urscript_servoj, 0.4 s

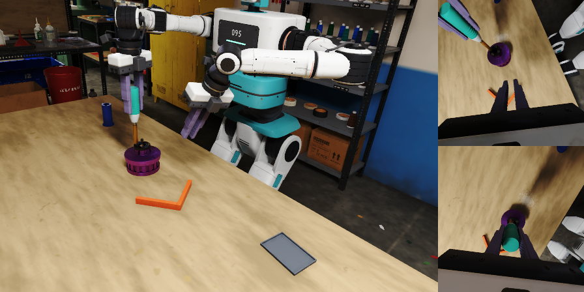R joints 96 -2 -87 47 -88 97 122, 568 -3 977, 0 0 -100, -96 -28 0, 35. L joints 94 57 -94 102 -75 66 -56, 493 180 941, 13 -42 -90, -98 11 -19, 15. Torso joints 338. Base. Camera 1010 854 1337, -61 -64 -46, -74 67 6
servoj([1.6838, -0.0263, -1.5098, 0.8192, -1.5289, 1.6897, 2.1380]) # right
rq_move(185) # right
servoj([1.6490, 0.9902, -1.6400, 1.7882, -1.3081, 1.1584, -0.9722]) # left
rq_move(224) # left
set_torso([0.338])
set_base([0.000, 0.000, 0.0000])

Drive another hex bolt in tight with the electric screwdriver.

servoj([1.6730, -0.0246, -1.5147, 0.8239, -1.5327, 1.6800, 2.1396]) # right
rq_move(205) # right
servoj([1.6490, 0.9887, -1.6397, 1.7854, -1.3069, 1.1593, -0.9735]) # left
set_base([0.000, 0.000, 0.0002])
